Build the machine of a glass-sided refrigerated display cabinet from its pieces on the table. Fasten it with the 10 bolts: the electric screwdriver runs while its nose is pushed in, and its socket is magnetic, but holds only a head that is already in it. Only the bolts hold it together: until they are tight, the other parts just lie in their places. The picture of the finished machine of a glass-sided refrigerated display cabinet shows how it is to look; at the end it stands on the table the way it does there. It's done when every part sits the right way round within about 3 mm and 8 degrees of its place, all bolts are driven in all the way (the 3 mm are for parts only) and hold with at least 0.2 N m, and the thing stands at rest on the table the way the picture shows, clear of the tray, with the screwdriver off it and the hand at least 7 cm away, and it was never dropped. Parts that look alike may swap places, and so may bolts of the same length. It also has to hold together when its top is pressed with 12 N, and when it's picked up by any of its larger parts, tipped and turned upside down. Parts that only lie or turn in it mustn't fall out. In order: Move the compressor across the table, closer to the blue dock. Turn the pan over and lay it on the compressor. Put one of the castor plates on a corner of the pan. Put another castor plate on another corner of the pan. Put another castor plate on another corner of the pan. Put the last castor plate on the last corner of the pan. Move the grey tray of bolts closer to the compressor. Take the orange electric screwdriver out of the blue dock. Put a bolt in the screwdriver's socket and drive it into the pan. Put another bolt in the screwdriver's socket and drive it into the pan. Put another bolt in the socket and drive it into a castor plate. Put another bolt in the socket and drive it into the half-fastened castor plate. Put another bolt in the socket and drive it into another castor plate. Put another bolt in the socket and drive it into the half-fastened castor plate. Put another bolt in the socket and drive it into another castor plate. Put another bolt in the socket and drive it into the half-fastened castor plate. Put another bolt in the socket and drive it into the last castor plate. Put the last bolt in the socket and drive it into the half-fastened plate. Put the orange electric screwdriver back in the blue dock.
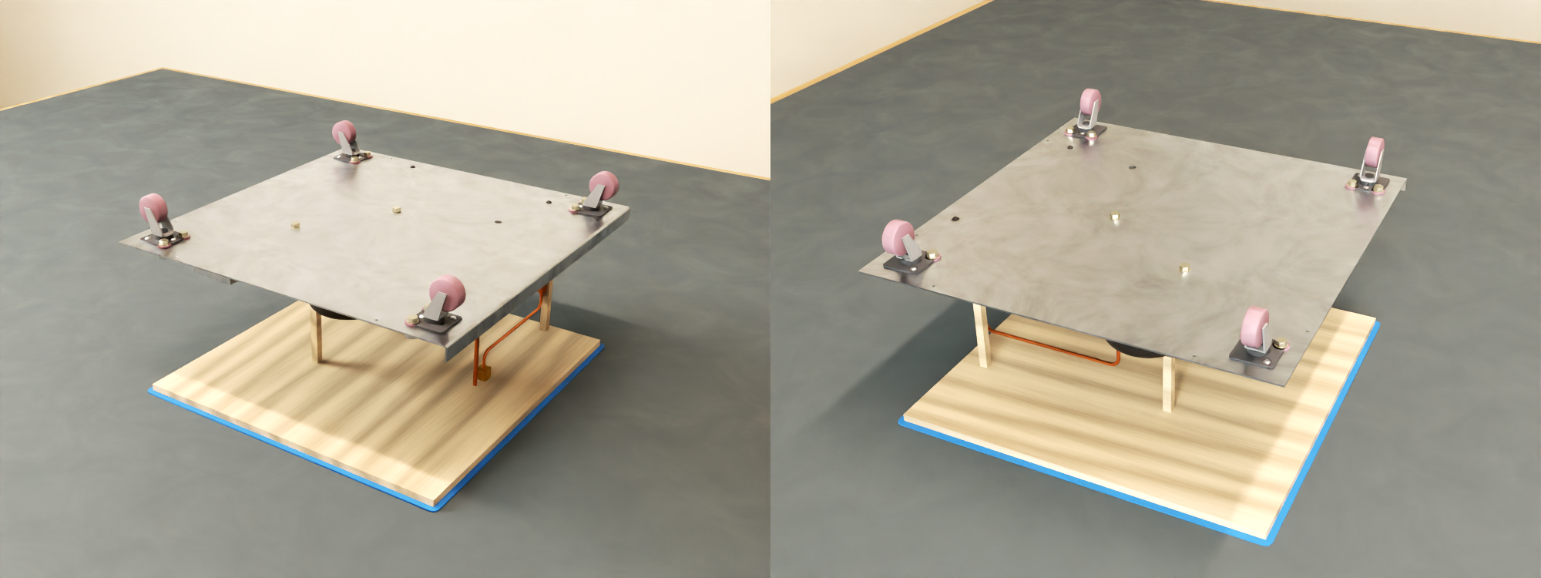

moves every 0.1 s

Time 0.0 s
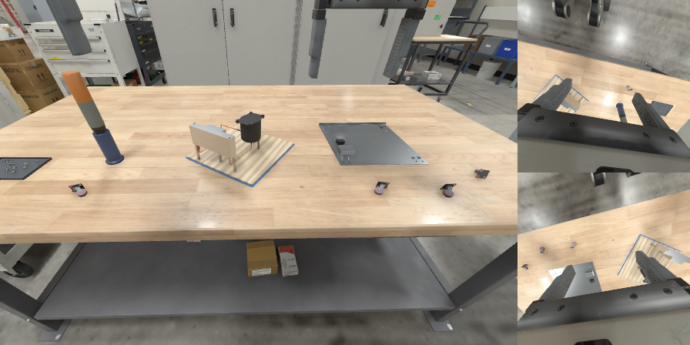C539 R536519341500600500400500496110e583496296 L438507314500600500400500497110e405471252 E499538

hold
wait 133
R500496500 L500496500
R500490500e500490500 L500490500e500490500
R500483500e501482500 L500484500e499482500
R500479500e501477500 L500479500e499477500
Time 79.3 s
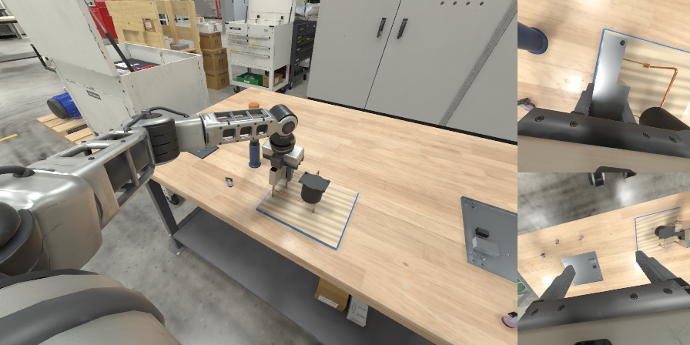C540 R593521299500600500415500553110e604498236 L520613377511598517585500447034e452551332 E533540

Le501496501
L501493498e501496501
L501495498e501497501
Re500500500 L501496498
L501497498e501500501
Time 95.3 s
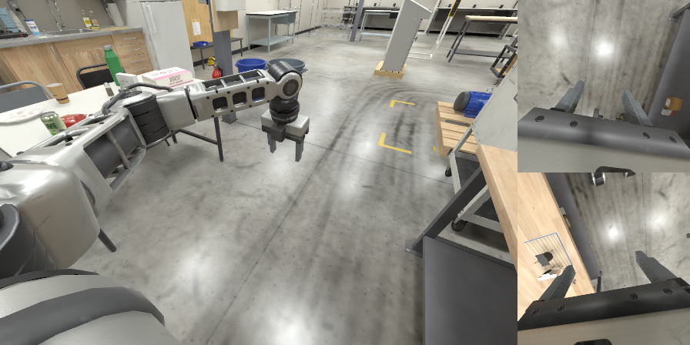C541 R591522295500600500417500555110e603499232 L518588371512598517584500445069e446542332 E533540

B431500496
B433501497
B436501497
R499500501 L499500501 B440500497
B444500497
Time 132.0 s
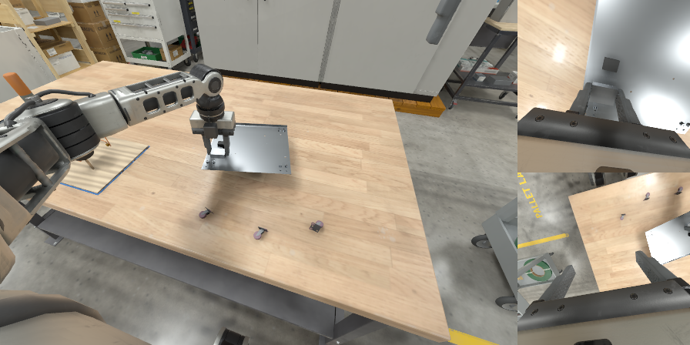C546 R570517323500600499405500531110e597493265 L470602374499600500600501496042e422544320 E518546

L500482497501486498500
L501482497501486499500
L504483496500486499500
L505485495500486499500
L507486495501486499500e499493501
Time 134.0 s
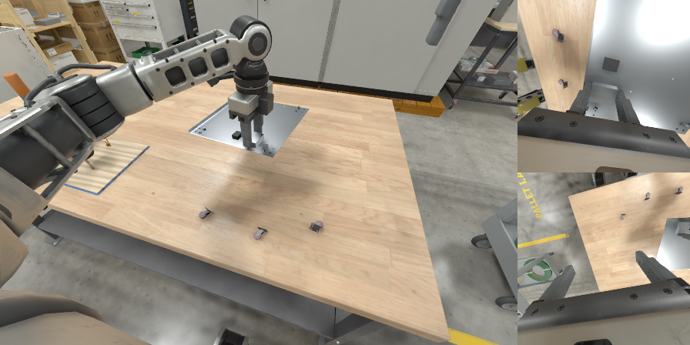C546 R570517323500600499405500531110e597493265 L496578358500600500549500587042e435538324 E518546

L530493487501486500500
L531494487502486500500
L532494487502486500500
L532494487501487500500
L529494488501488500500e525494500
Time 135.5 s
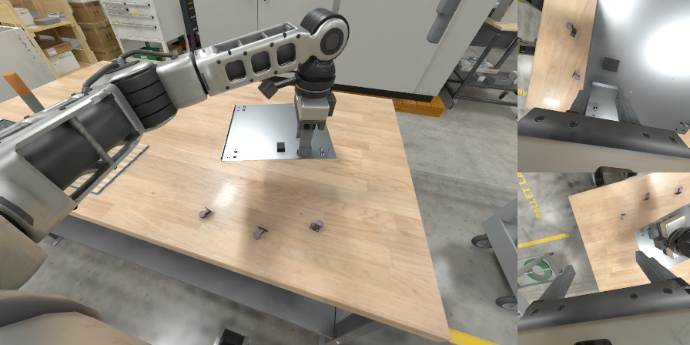C546 R569517323500600499405500531110e597493265 L524574346500600500506500600042e456533325 E518546

hold
hold
hold
hold
hold
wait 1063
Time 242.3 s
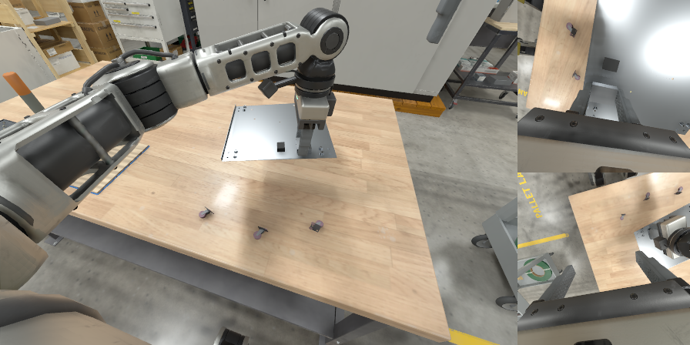C546 R570517323500600499405500531110e597493265 L524574346500600500506500600042e456533325 E518546

hold
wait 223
R500500500 L500498500501499501500
R498502503501500502500 L499498500501497501500
R496505507503501505494e501501499 L498498500501495501500
R494507512504501508500e502500497 L496498501502492501500
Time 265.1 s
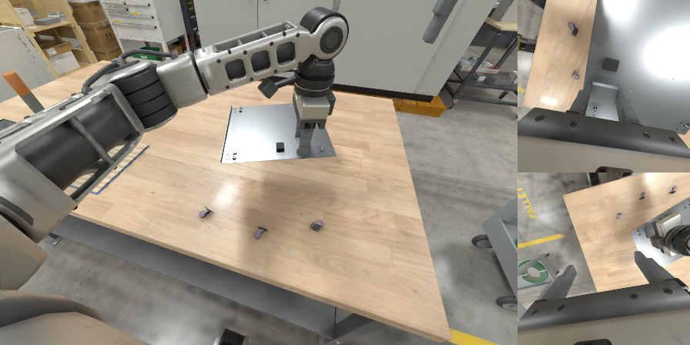C547 R569519323495600502405495530104e599495263 L524575343499600500498500600042e458535321 E518546

R492509516505501510491 L495497502502489500500
R489512520507501512500e506508501 L495497502501487500500
R487515522508502514494 L494499502501487501500
R486517522508502516500 L494498502501486501500
R484518520509502516493 L494498502501486501500
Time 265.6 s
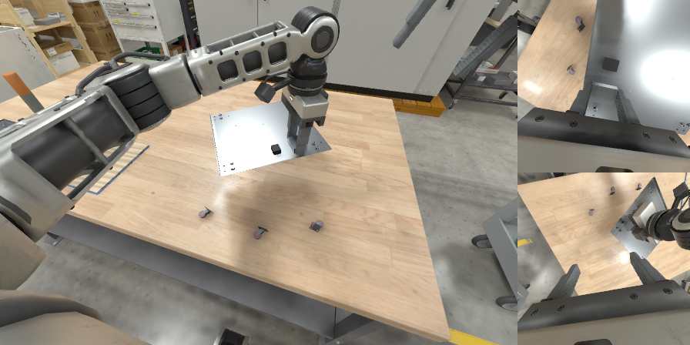C546 R562526337470594516411467532084e600499265 L521574347500600500474500597042e454534325 E518546

R484519517509502516500 L494498502501486501500
R483519513509501516493 L494498502501486501500e494498501
R483520509509501516500e516525492 L494498502501486501500
R482520506508502516493 L494497502501486501500
R481520502509502516500 L494497501501486501500
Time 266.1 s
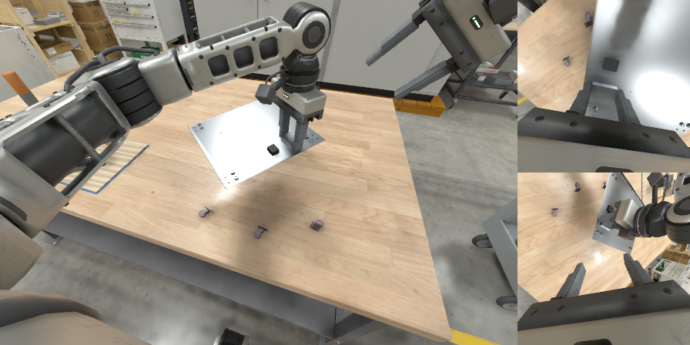C547 R553538341445577531426437525070e610513261 L518574345500600501447500585042e452534322 E518546

R480524499509502516493 L493500501500486502500
R479523497508502516500 L494498502500486502500
R478524494508501516493 L494498502501487501500
R477525491509501516500 L494498502501487501500
R477526488509502516493 L494498501500486501500
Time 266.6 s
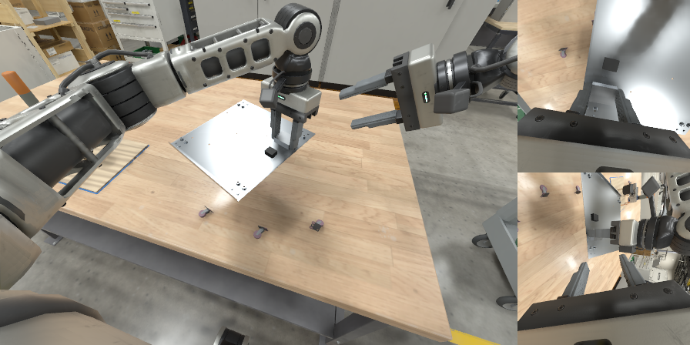C547 R541551338426552543449415515049e618530253 L515574346500600501426500567042e449535322 E518546

R476526484509502516500 L494498501500487502500
R475527481508502516494 L494498501500489502500
R475528478508502516500 L496498501500492501500
R476528476508501515500 L498498500500495501500
R477526476508501514500
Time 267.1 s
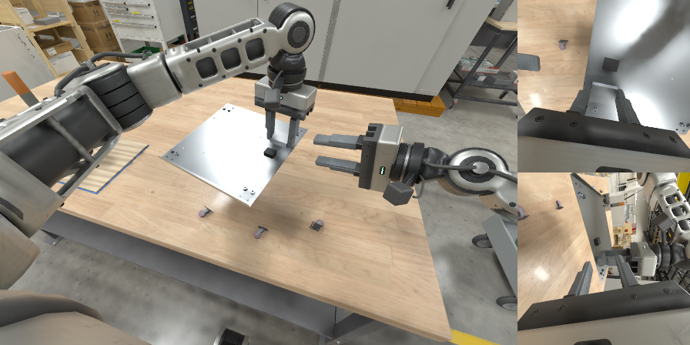C547 R528566326417521552477403502043e620551243 L513574346500600500416500554042e447536322 E518546

R478525478507501513500
R478521485505501511500 L499498500500500502500
R479515493504501508491e478538490
R482508500e482523499
R486503504 L500499499
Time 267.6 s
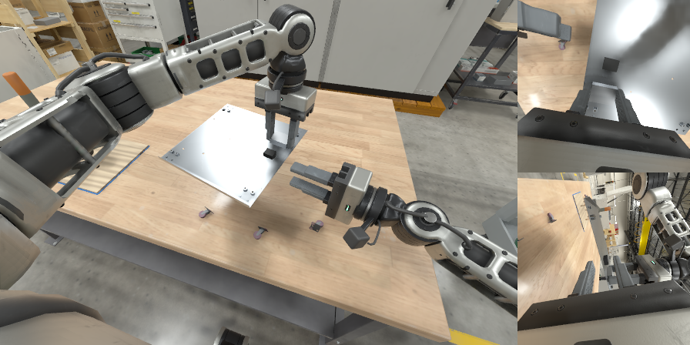C546 R516574325417505555491401495034e608572238 L512574350500600500417500555042e446535326 E518546

R493501504500500500500
hold
hold
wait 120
R499501500
R495503503501501501500
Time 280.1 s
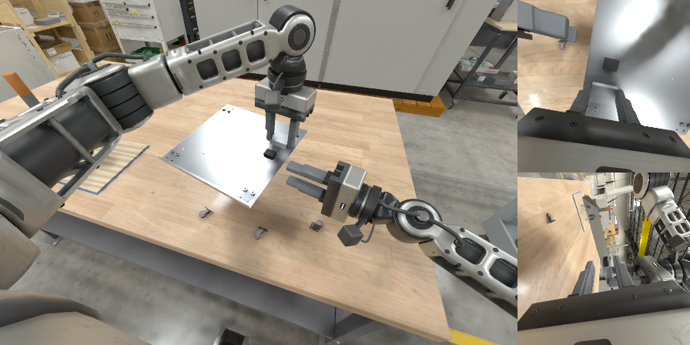C546 R514574325417505555491401495034e607572240 L512574350500600500417500555042e446535326 E518546

R492505505e487514501
R490505507501501501500
R488504508501501501500e486512505
R488502509
R488501508e490504510
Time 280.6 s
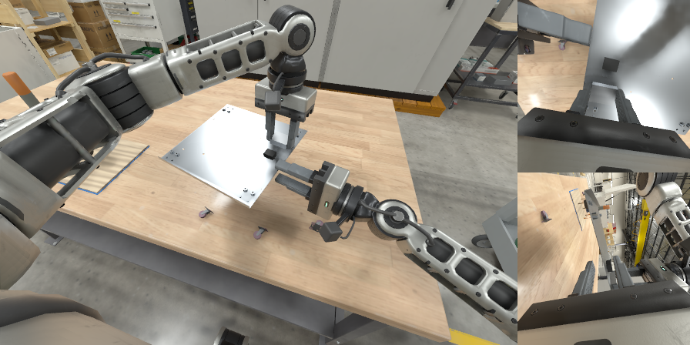C546 R509576330418502557493400493034e600579243 L512574350500600500417500555042e446535326 E518546

R488500508
R488500508
R490500507
R492500505
R496500503
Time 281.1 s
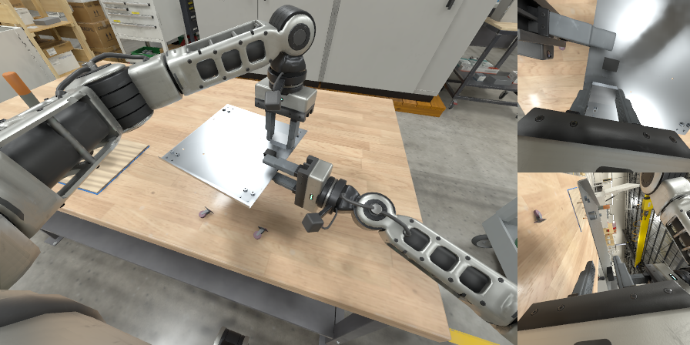C546 R503577333418502557493400493034e596579248 L512574349500600500417500555042e446535325 E518546

hold
hold
R500500499500500500482
hold
hold
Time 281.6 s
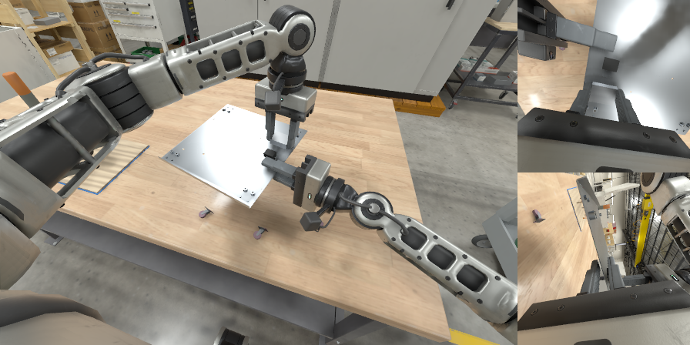C546 R503577334418502557493400493016e596579249 L512574349500600500417500555042e446535326 E518546

hold
R500499500500500500484
hold
R500500500 L499499500
hold
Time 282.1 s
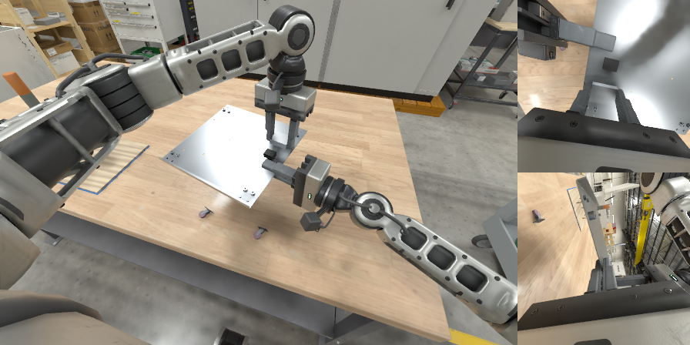C546 R502577334418502557493400493001e595579249 L512574350500600500417500555042e446535326 E518546

hold
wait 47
L500499500501499500515
L500499500501499500512
hold
hold
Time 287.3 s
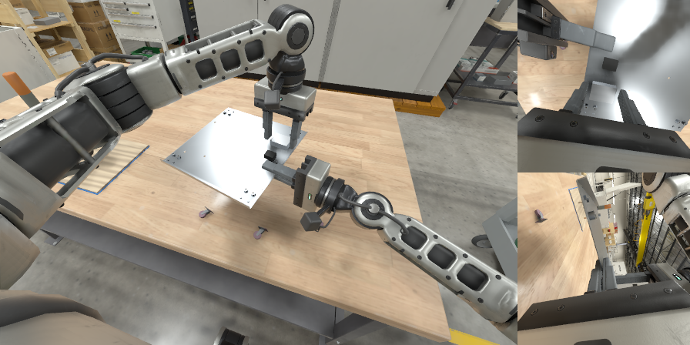C546 R503577334418503557492400495001e596578249 L512574350500600500416500555054e446535326 E518546

hold
hold
L500498499
L500493499
L500487499e500488501
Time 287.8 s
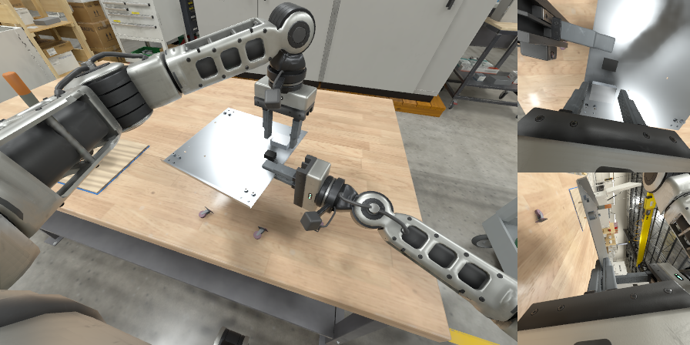C546 R503577334418504557492400495001e596577249 L512573349500600500416500555054e446534326 E518546

L500482500e500480501
Re497504498 L500481500e500480501
L500485500
L500490500e500490500
L500494500
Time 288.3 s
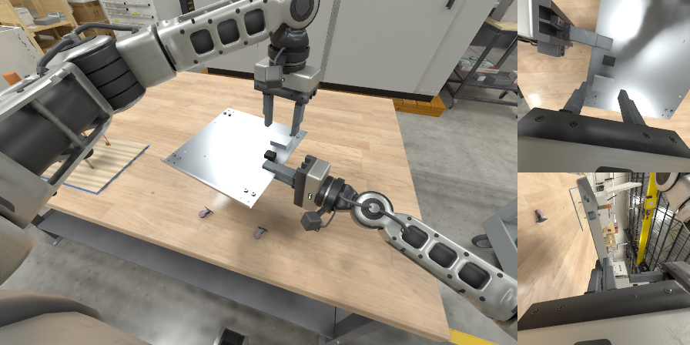C546 R503577334418504557492400495001e596577249 L512564349500600500416500555054e446526326 E518546

hold
hold
hold
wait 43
R499497500501500502500 L500497499
R499497501499500503500 L500493499
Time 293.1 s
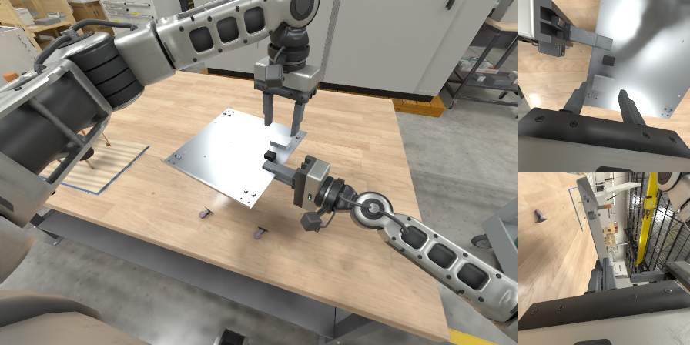C546 R503578334418504557492400495001e596578249 L512564350500600500416500554054e446525326 E518546

R500497502496500505500 L500487499
R501497504493501507500 L500481500e501483499
R502497505490501508500 L500475500e501473497
R502497506488501510500 L500470500e503470496
R502498507487500511500 L500469500
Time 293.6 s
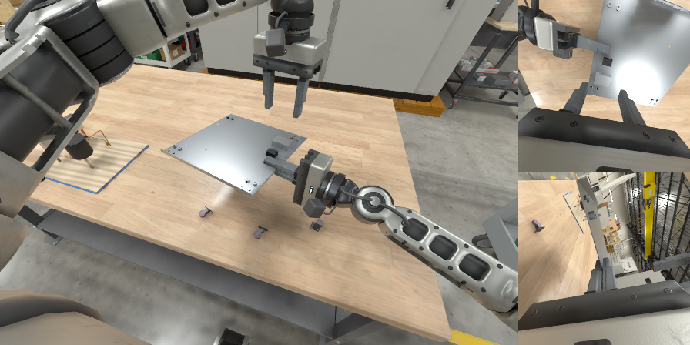C547 R505578334417504556504401513001e599577250 L513553347500600500415500553054e448516321 E518546

R501496508487500511500 L500472499e504477495
R502498507487501511500 L500479499
R503497507487501511500 L500484500e503486497
R502497508487501511500 L501490500
R502497508487501511500
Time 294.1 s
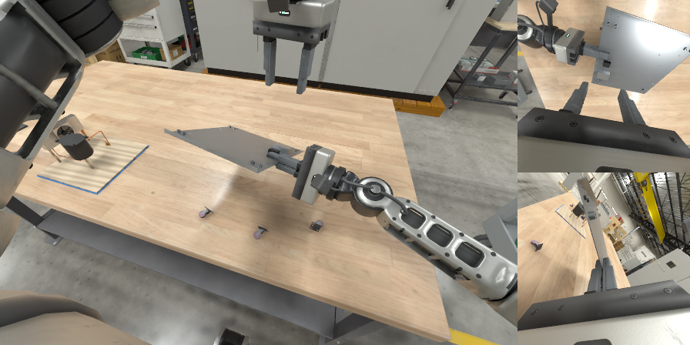C547 R506578338417504556521410538001e598576252 L513543346500600500415500553054e449507319 E518546

R502498507487501512500
R502497507487501512500
R502497507486501511500
R502498507486500511500
R502498506487500511500
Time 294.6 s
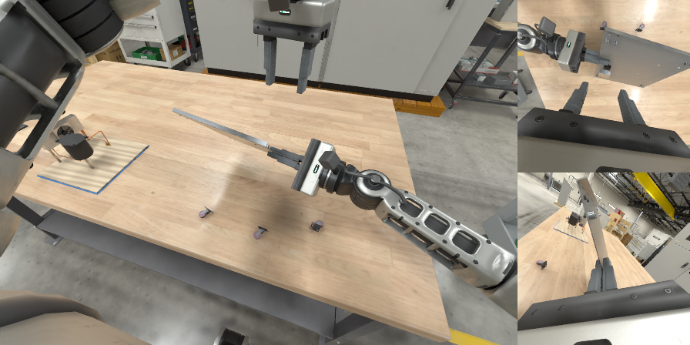C547 R507578342417504556538431561001e597575255 L513543347500600500415500553054e450508319 E518546

R501498505487501511500
R501497504487501511500
R501498503487501511500
R500498502487501511500
R500498502486501511500
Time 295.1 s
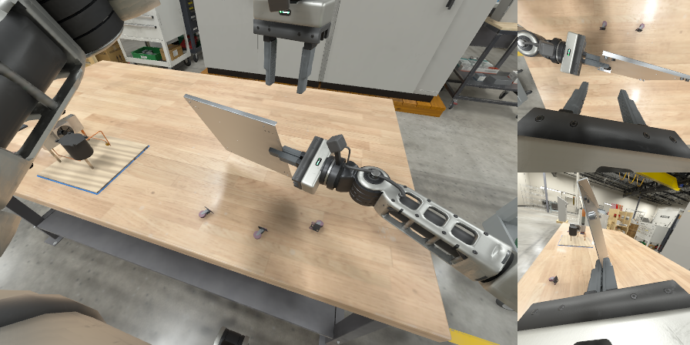C547 R508578345417504556551462578001e597573257 L513543347500600500415500553054e450508319 E518546

R501498502486501512500
R501497502487500512500
R500498501487500511500
R500498501486501511500
R500498501486501511500
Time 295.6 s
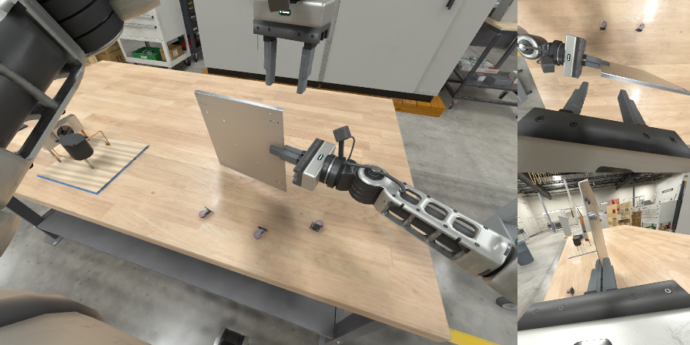C547 R508578346417504556555493583001e597571258 L513543347500600500415500553054e450508319 E518546

R501498502486501511500
R501498502486501511500
R501498502487501512500
R500498501487500512500
R500498501486500512500
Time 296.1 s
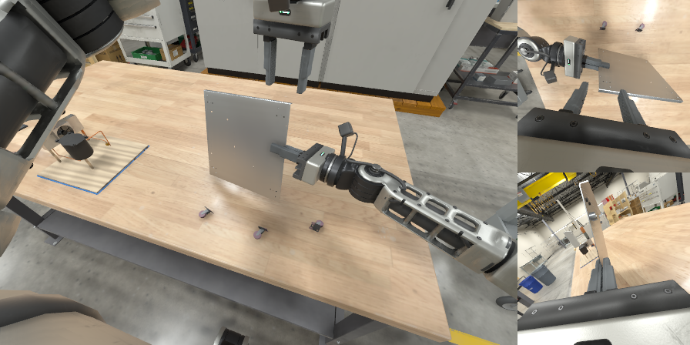C547 R509578347417504556554531578001e598570259 L513543347500600500415500553054e450508319 E518546

R500497501486501511500
R500497500486501511500
R500497500486500512500
R500499500486500512500
R500498500486501512500
